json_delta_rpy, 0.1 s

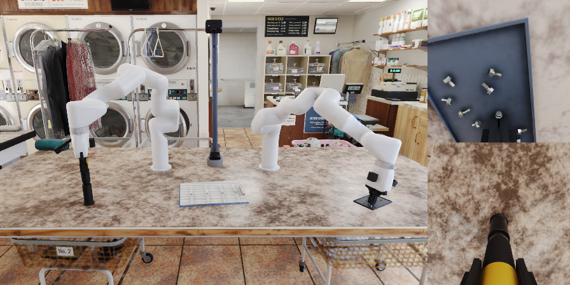R 512 -581 186, 0 0 -100, -93 -36 0, 36. L 526 712 31, 6 -19 -98, 95 33 0, 2. Camera 1715 -6 627, -96 0 -27, 0 100 0

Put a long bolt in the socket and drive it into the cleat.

{"right": {"position": {"x": -0.1, "y": 0.2, "z": 0.3}, "grip": 0.00}, "left": {"grip": 0.00}}
